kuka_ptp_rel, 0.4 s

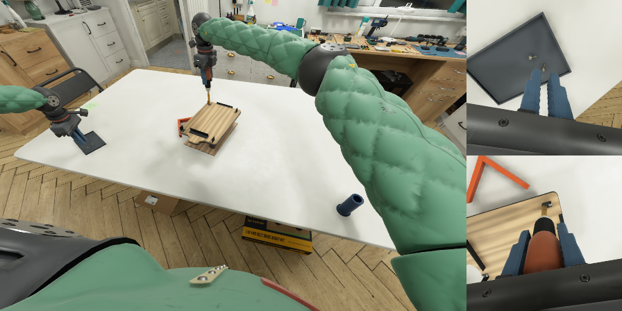R joints 93 -12 -91 48 -86 88 -15, 881 340 222, 0 4 -100, 97 -26 -1, 34. L joints 13 105 -43 98 102 -59 -70, 507 834 54, -1 0 -100, -92 -39 1, 11. Torso joints 609. Camera 137 29 604, 63 15 -76, 24 -97 1

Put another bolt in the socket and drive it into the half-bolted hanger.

R: GRIP(0.0)
